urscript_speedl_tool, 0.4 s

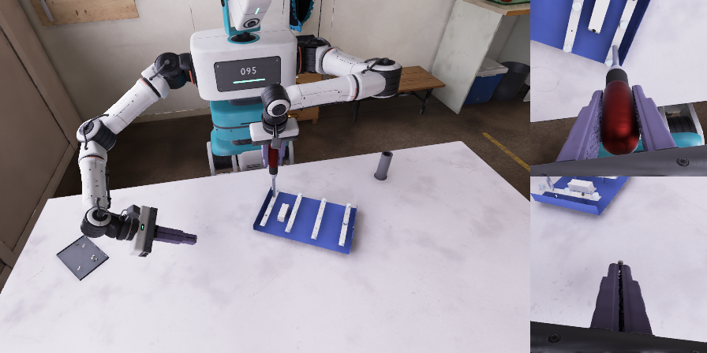R -247 733 526, 78 59 20, 4 26 -96, 2. L 2 607 731, -4 96 26, -98 1 -18, 35. Base. Camera 801, -2 68 74, 100 4 0

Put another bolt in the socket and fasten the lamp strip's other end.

speedl(in_tool([0.149, -0.011, 0.175, 0.15, 0.63, -0.45]), a=5) # right
rq_move(254) # right
speedl(in_tool([0.000, 0.000, 0.000, 0.00, 0.00, 0.00]), a=5) # left
rq_move(206) # left
set_base([0.000, 0.000, 0.000])
